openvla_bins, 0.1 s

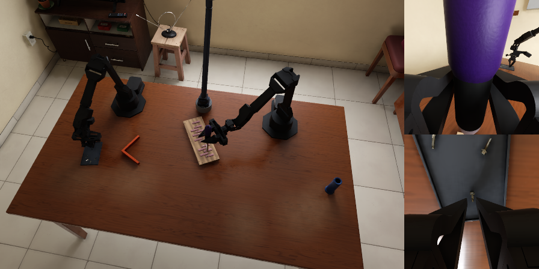R -620 63 1612, 1 54 84, -100 -5 4, 12. L -1 20 1395, -89 37 -25, -45 -74 49, 29. Camera 1395, -1 -55 -83

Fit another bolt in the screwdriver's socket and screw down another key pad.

128 128 129 128 128 128 46 128 128 128 128 128 128 75
